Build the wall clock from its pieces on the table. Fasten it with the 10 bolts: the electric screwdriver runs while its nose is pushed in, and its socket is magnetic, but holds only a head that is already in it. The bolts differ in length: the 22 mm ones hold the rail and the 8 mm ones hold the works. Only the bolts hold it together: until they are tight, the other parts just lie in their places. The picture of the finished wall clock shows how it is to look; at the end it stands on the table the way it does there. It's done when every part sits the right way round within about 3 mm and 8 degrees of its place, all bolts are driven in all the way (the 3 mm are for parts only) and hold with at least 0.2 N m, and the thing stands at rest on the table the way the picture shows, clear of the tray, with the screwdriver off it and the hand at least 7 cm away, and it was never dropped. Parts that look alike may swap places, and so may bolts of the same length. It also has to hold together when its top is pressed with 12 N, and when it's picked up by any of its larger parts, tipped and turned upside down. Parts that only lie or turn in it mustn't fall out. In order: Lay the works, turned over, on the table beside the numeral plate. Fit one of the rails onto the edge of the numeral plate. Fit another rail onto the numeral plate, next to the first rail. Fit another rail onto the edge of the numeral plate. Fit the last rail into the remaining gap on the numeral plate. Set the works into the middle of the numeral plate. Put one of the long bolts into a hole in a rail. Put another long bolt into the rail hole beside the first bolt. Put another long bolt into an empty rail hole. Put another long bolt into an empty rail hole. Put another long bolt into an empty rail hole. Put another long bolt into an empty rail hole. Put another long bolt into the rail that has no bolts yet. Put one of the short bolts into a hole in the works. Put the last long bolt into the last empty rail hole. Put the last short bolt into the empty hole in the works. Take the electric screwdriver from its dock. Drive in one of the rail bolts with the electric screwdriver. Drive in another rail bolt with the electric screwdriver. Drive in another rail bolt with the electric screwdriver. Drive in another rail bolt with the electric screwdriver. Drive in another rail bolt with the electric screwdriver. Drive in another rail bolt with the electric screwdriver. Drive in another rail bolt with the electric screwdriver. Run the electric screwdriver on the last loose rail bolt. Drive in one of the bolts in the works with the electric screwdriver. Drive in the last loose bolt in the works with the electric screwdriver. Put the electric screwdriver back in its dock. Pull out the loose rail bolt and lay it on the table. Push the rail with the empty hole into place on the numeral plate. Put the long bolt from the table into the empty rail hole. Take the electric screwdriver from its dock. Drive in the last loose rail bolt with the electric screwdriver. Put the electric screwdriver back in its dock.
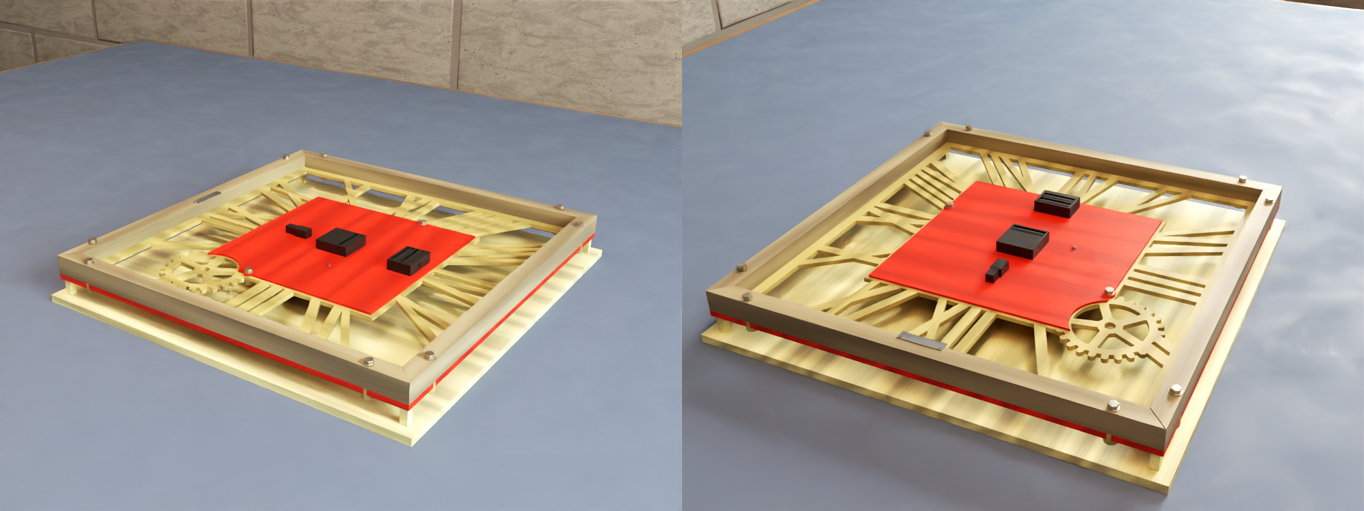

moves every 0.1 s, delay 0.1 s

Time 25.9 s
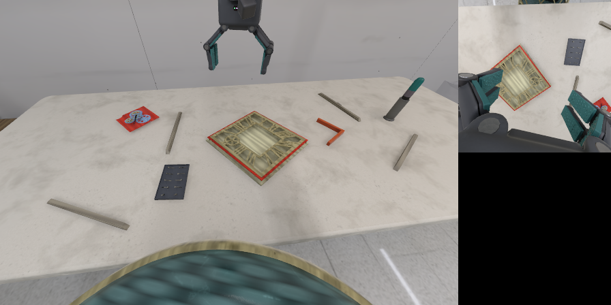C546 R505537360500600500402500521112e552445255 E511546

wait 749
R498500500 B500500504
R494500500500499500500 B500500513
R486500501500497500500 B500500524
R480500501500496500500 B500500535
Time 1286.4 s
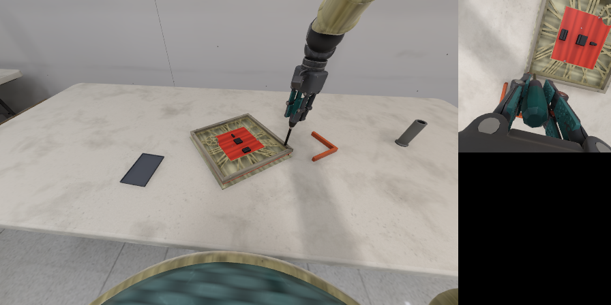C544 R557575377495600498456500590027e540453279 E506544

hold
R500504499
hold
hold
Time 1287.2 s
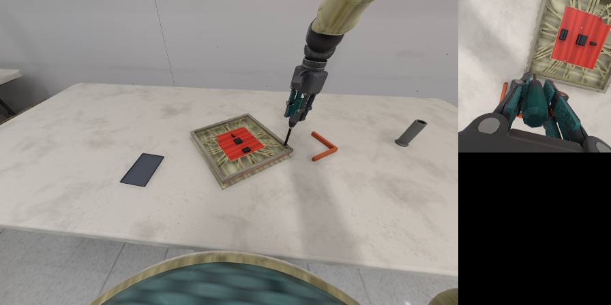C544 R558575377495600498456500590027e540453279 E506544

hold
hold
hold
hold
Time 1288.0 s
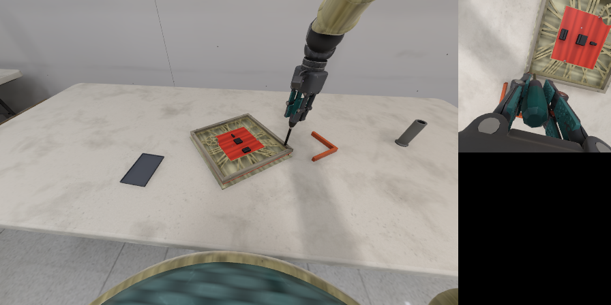C544 R558575377495600498456500590027e540453279 E506544

hold
hold
hold
hold
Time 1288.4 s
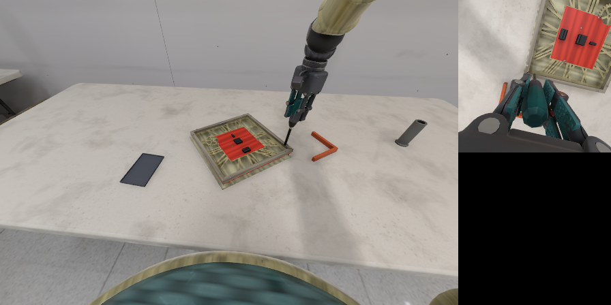C544 R558575377494600498456499590027e540453279 E506544

hold
hold
hold
hold
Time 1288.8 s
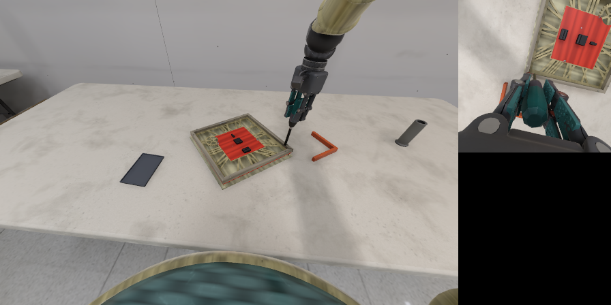C544 R558575377494600498456499590027e540453279 E506544

R499505499
hold
hold
R500504499
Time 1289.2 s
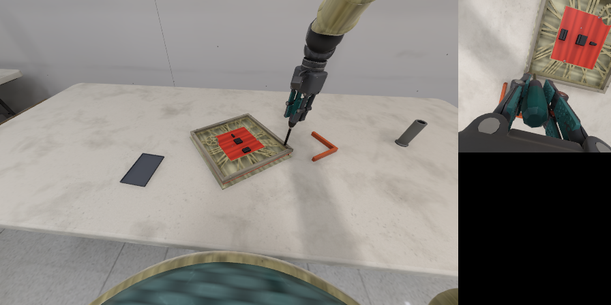C544 R558575377495600499456498590027e540453278 E506544

hold
hold
hold
hold
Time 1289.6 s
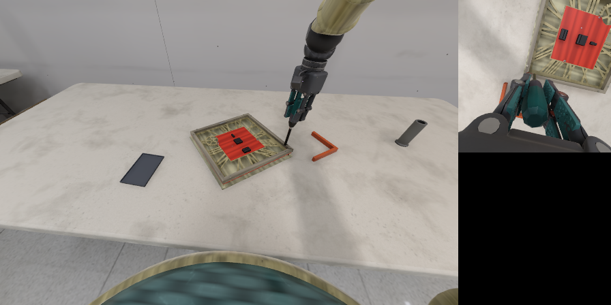C544 R557575377494600498456500590027e540453279 E506544

hold
hold
hold
hold
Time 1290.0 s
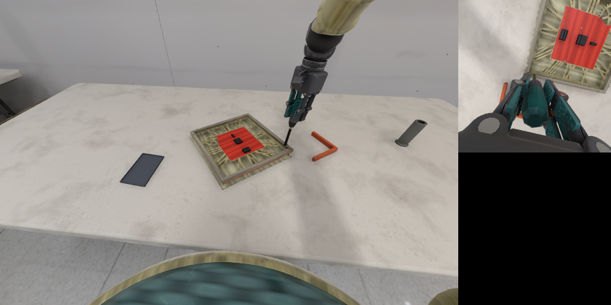C544 R557575377495600498456500590027e540453279 E506544

hold
hold
hold
hold
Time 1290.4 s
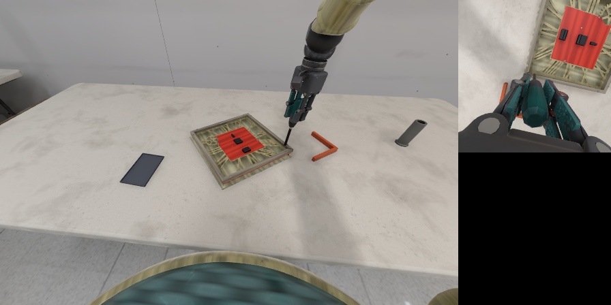C544 R557575377495600498456500590027e540453279 E506544

hold
R500504499
hold
hold
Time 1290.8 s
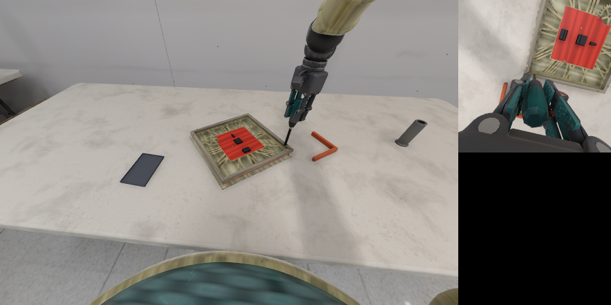C544 R558575377494600498456500590027e540453279 E506544

hold
R499502500
R500499500
R500498500
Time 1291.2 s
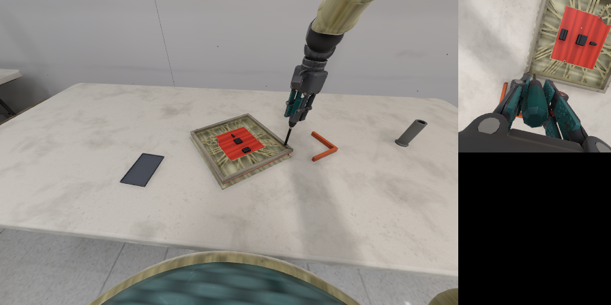C544 R557575377495600497456500590027e540453279 E506544

hold
hold
hold
hold
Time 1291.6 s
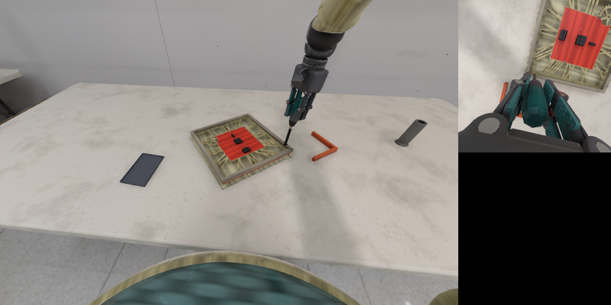C544 R557574377494600497456500590027e540453279 E506544

hold
hold
hold
hold
